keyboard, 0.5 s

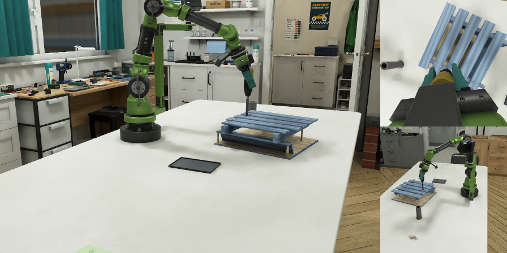R 246 208 1547, 41 91 -1, -2 -1 -100, 41. Camera 430, 0 24 97, 100 0 0

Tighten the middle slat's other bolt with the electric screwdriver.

> a8 r22 s12 i1 x21
